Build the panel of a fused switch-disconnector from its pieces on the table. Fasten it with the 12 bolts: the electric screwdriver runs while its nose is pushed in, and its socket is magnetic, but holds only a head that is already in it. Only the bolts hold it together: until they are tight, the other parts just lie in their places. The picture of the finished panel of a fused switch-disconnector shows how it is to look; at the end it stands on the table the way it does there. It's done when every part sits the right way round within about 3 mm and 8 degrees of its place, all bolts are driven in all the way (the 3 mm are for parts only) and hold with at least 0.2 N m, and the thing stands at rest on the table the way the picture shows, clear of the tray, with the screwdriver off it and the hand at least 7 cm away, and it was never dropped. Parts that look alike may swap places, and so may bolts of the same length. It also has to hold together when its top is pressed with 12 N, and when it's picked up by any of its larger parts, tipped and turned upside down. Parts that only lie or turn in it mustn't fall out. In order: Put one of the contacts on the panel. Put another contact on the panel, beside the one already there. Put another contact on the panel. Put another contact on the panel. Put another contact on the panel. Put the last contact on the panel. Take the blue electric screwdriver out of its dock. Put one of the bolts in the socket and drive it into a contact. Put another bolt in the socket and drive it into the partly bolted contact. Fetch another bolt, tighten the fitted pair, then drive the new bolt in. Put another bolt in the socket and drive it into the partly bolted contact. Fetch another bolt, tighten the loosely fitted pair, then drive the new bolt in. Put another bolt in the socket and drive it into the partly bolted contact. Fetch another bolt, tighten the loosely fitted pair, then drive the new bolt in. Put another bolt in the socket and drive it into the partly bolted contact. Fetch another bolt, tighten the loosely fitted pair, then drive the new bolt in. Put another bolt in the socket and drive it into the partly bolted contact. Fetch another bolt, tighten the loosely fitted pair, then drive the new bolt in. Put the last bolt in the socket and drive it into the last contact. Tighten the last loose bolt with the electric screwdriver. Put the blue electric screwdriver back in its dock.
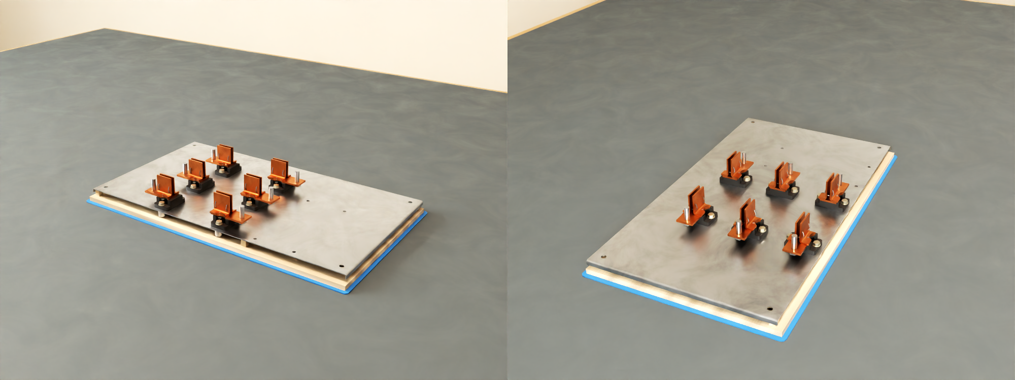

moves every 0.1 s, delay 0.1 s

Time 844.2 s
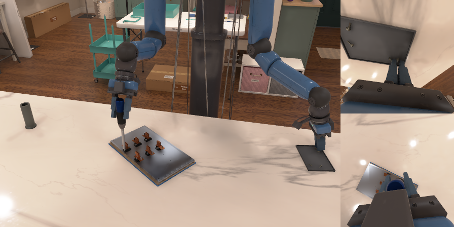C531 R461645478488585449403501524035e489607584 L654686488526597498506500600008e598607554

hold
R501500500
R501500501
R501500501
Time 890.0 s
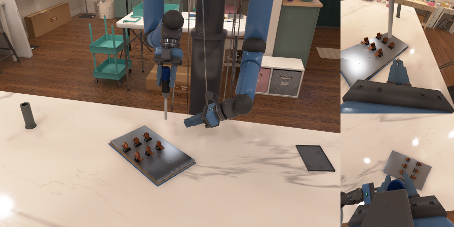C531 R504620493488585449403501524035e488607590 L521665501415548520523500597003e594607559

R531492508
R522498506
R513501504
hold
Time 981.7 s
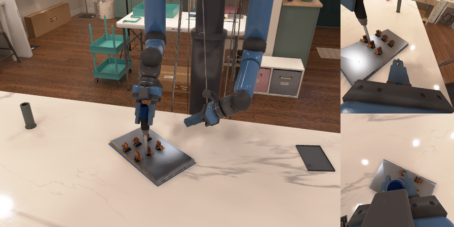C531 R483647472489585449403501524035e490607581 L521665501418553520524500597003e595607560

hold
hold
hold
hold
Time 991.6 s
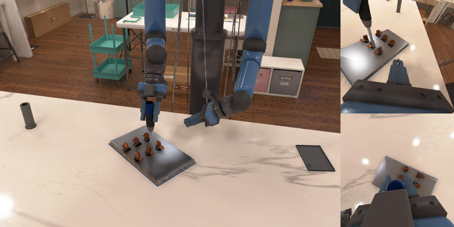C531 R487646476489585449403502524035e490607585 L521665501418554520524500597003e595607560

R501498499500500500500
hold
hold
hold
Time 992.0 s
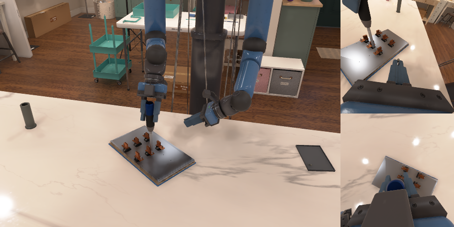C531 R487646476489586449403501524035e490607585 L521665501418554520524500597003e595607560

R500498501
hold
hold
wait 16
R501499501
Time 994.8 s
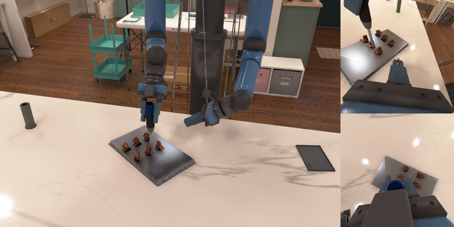C531 R487647476489585449403501524035e490607585 L521665501418553520524500597003e595607560

hold
hold
hold
hold
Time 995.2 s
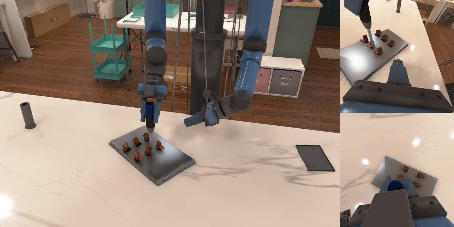C531 R487647476489585449403501524035e490607585 L521665501418553520524500597003e595607560

hold
hold
hold
hold
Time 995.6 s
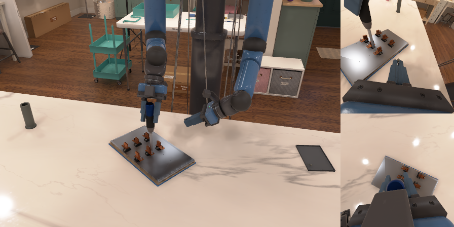C531 R487647476489585449403501524035e490607585 L521665501418553520524500597003e595607560

hold
hold
hold
hold
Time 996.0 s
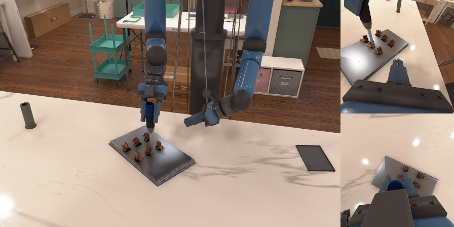C531 R487647476489585449403501524035e490607585 L521665501418553520524500597003e595607560

hold
hold
hold
hold
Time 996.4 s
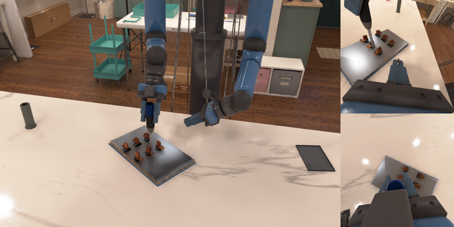C531 R487648476489585449403502524035e490607585 L521665501418553520524500597003e595607560

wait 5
R500503500
R500502500
R499501499
R499500499
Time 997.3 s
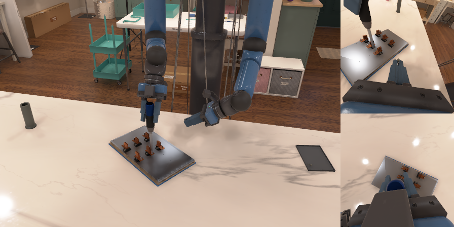C531 R487647476489585449403501524035e490607585 L521665501418553520524500597003e595607560

R500500500
hold
hold
hold
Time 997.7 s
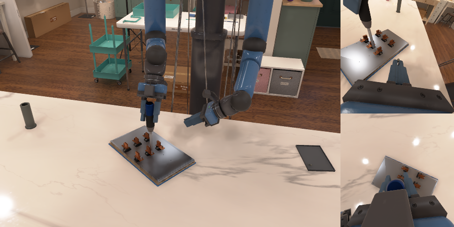C531 R487647476489585449403502524035e490607585 L521665501418554520524500597003e595607560

hold
hold
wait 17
R500500499
R500499499
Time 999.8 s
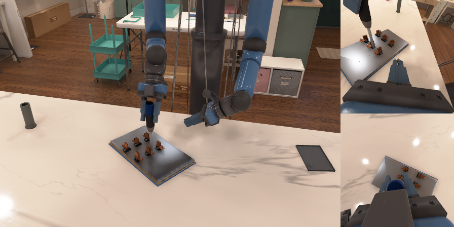C531 R487647476489585449403502524035e490607585 L521665501418553520524500597003e595607560

R500498500
R500496500
R500494500
hold
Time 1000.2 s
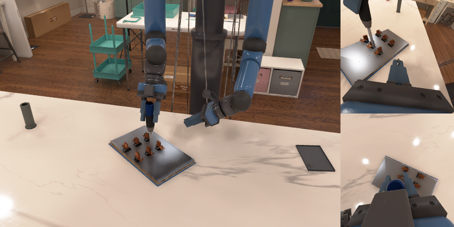C531 R487647476489585449403502524035e490607585 L521665501418554520524500597003e595607560

hold
hold
hold
hold
hold
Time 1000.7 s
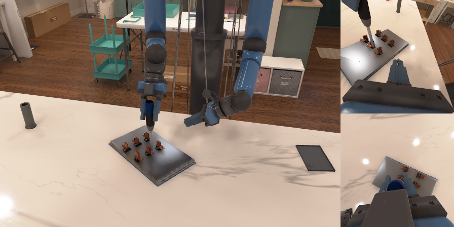C531 R487646476489585449403502524035e490607585 L521665501418553520524500597003e595607560

hold
hold
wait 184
R500494500
R500486500
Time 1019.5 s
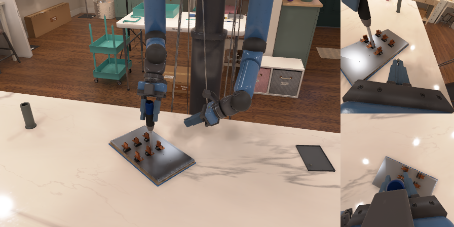C531 R487645476489585449403502524035e490607585 L521665501418554520524500597003e595607560

R502478502
R506473504
R514471509
R523472516
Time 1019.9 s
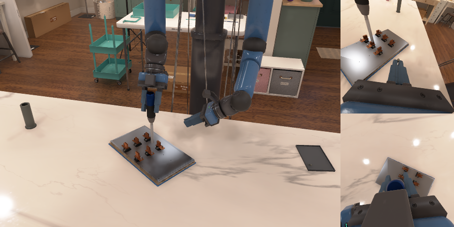C531 R489636477489585449403502524035e490607584 L521665501418553520524500597003e595607560

R531474521
R534475522
R535475523
R536475523
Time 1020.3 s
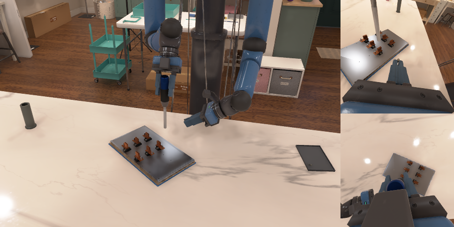C531 R502624486489585449403501524035e490607586 L521665501418553520524500597003e595607560

R533479521
R528486518
R521494514
R515500511
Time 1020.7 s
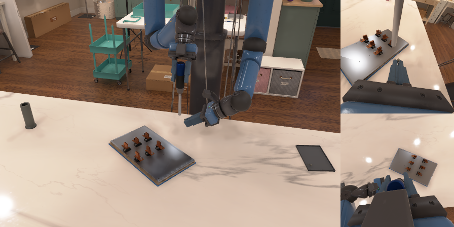C531 R515616494489585449403502524035e490607586 L521665501418553520524500597003e595607560

R509502507
hold
hold
hold
hold
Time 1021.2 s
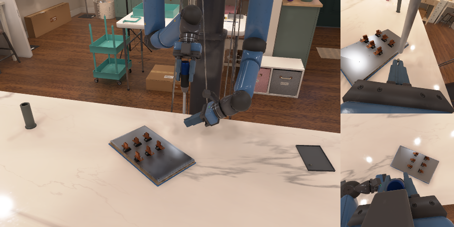C531 R518617497489585449403502524035e490607586 L521665501418554520524500597003e595607560

hold
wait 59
R501502501
R503509501
R504512501
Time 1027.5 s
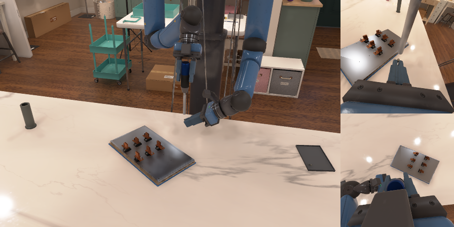C531 R519618497489585449403502524035e489607586 L521665501418553520524500597003e595607560

R502511501
R500508500
R499505500
R500503500
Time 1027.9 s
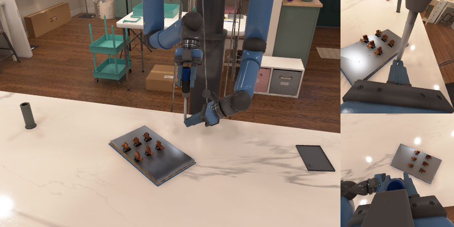C531 R520623497489585449403502524035e488607588 L521665501418554520524500597003e595607560

R500502501
R500502501 L500499500501500503500
L499498500502500511500
R499501501 L498498500504500517500
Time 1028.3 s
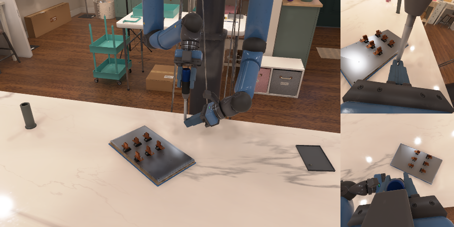C531 R519624497489585449403502524035e488607589 L521665501416550521524500597003e594607560

L498499500505499518500
L498498500504500518500
L498498500504500518509
L498498500504500518500
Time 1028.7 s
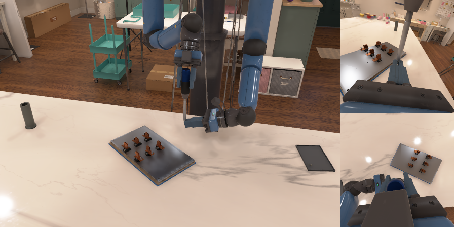C531 R519624497489585449403501524035e488607589 L520665501406524523524500597003e593607554

R500501501 L498498501504500518500
L498498500504500514500
R499498500 L499498500502500507500
R499497500
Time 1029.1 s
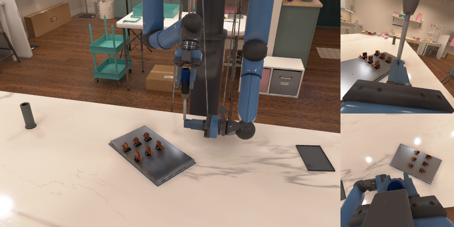C531 R519624497489585448403501524035e488607589 L520665501403501523523500597003e590605540

L500499501
hold
R500500501
R500502500
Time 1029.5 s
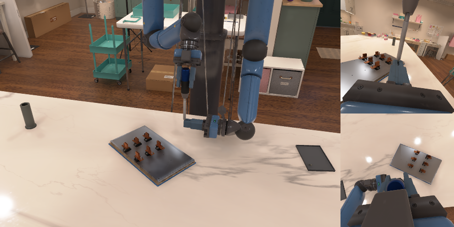C531 R519624497489585449403502524035e488607589 L520664501403501523523500597003e589604539

R499504500
R499505500
R500505501
R500505501
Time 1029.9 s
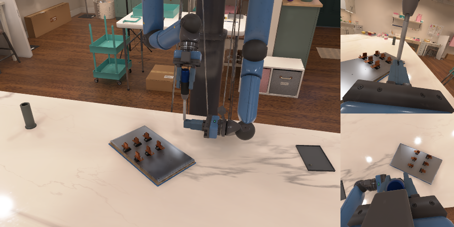C531 R519625497489585449403502524035e488607590 L520665501403501523523500597003e589604539

hold
R500504501
hold
hold
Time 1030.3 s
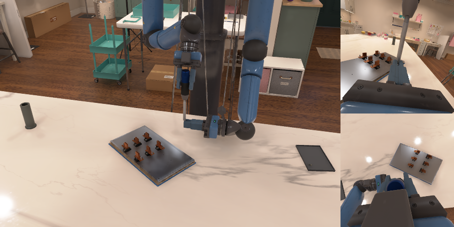C531 R519625497489585449403502524035e487607590 L520665501403502524524500597003e589604539

R500503501
R500502501
R500499501500500500500 L500499500500500500500
L500500501
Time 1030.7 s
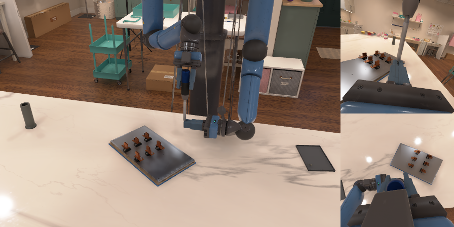C531 R519625497489585449403502524035e487607590 L520665501403502524524500597003e589604539

R500501500
hold
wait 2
L500498500
hold
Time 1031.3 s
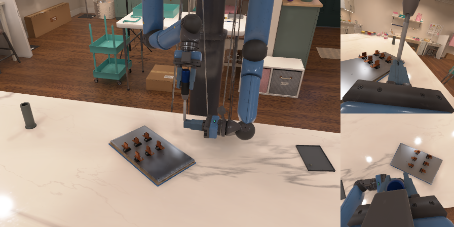C531 R519625497489585449403502523035e487607590 L520665501403502524524500597003e589604539

L500498500500500501500
R499501500 L500498500500500502500
R499501500501501500500 L500497500500499502500
R499499500
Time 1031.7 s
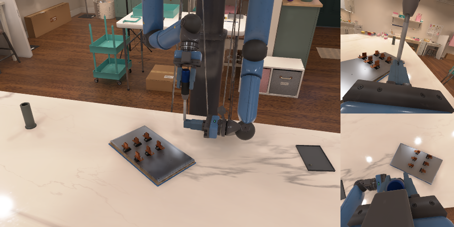C531 R519625497490585449403502523035e487607590 L520665501403501524524500597003e589604539

R500498500
hold
L500499500501500501500
hold
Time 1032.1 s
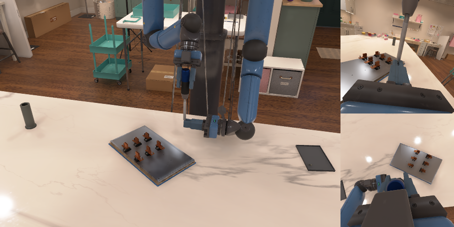C531 R519624497489586449403502524035e488607589 L519664501403501523523500597003e589604540

hold
R500499500
hold
hold
hold
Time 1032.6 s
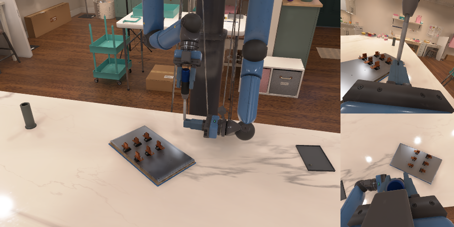C531 R519624497489586449403502524035e488607589 L519664501403500523523500597003e589604539

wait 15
L500500500500500500514
L500500500500500500511
hold
hold
hold
hold
hold
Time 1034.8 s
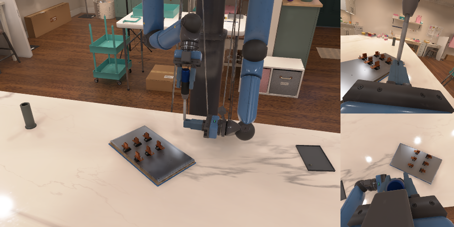C531 R519624497489586449403502524035e488607589 L519664501403500523523500597003e589604539

hold
hold
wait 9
R500493500
R498487499
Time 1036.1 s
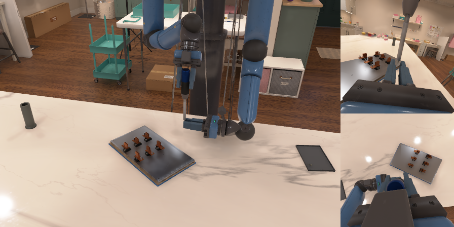C531 R519624497489586450403502524035e488607589 L519664501403500523523500597014e589604539

R489490493
R477498485 L501500500
R468505477 L508499498
R462509473 L518499496498500500497
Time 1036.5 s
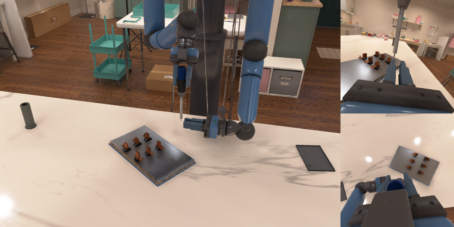C531 R514621493489586450403502524035e489607587 L520664501403500523523500597014e589604539

R460510472 L525501494491501500509
R461509473 L530502491482502500500
R461509474 L533502489473504500500
R461509474 L533502489467505499497
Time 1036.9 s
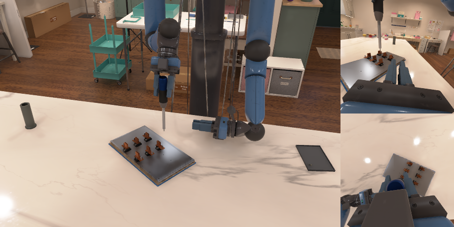C531 R497626481490586450403502524035e490607583 L530665498403503524524513596013e592604538

R464508476 L534502490464505499496
R469506480 L536503490463506499509
R479507486 L536503490464508499500
R488509492 L536503489464509499500
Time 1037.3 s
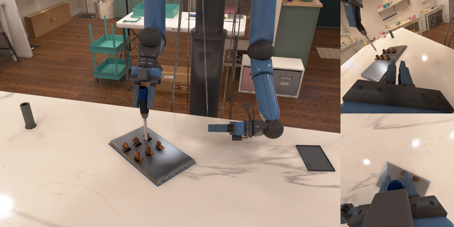C531 R481630471489586450403502524035e490606576 L545666493405518525531559575008e596605540

R494510495 L535503489465510498500
R497511497 L535504489465511498497
R498511498 L535506489465513497500
R499511499 L535507489465514497500
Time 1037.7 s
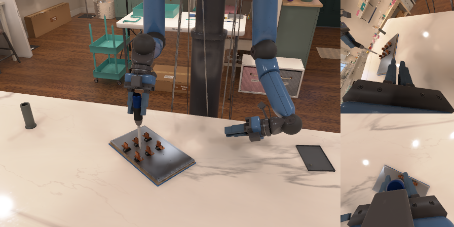C531 R477635468489586449403502524035e489606574 L561667489409534525541586530012e599604539

R500507500 L536506489466515496500
L538505488467516495500
L539505487468518495500
L539504487469519494500
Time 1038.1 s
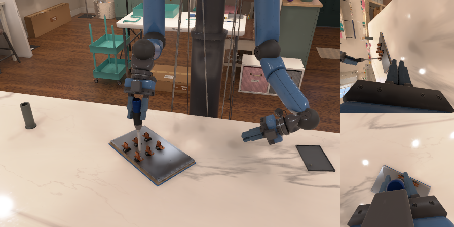C531 R477639467489586450403502524035e489606575 L577670483417551522546585475007e602604538

L540504486470520494500
L541504485471522493505
L541504486473523492500
L541503486474524491500
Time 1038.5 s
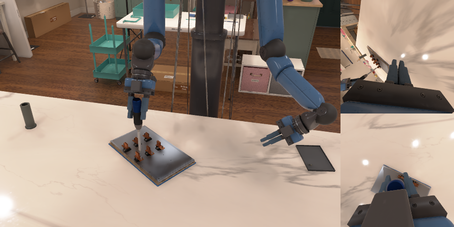C531 R477638467489586450403502524035e489606575 L595672477429568518537559428007e606602534

L542503486476526491500
L544503486477527491497
L544504487479528490497
L544505486481528490500
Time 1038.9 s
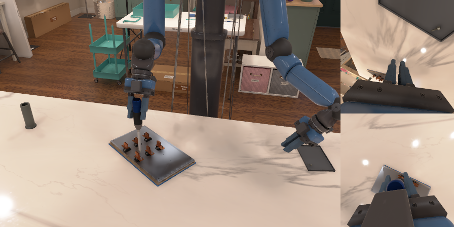C531 R477638467489586450403502524035e489606575 L613674471445582515509523403012e610600530

L537507488485524491500
L527510492489518493500
L516513496494511495500
L506514498
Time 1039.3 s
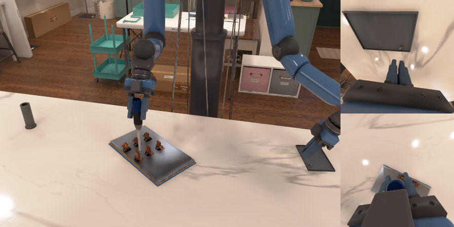C531 R477638467489586450403502524035e489606575 L629677466461591511475501403008e615598525

L501509499499501499500
hold
hold
L500499501
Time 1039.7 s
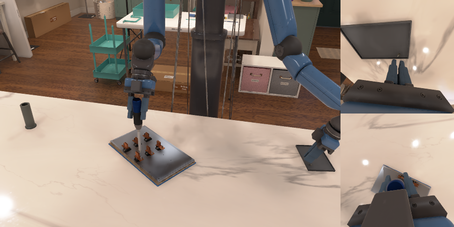C531 R477638467489586450403502524035e489606575 L631681465463592511471500404008e616596523

hold
hold
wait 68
L500500500
R500502501 L500502500
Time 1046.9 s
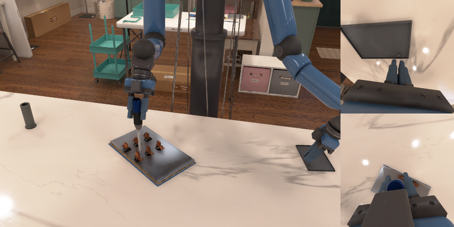C531 R477638467489586450403502524035e489606575 L631681465463592511471500404008e615597523

R501505500 L501505499
R501507500 L501506499
R500507500 L501505500
R500506501 L501504501
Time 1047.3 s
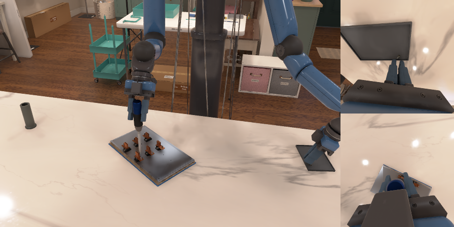C531 R477641467489586450403502524035e489606575 L631683465463592511471500404008e616596522

R500504501 L500503501
R500503501 L500502500
R500502501 L500502500
R500501501 L500502500
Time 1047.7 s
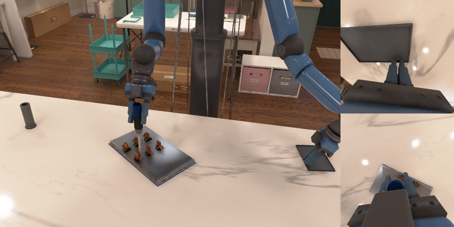C531 R477643467489586450403502524035e489606576 L631684465463592511471500404008e617595521

R500501500 L499502500
L500502500
R500500501 L500502501
L501501501
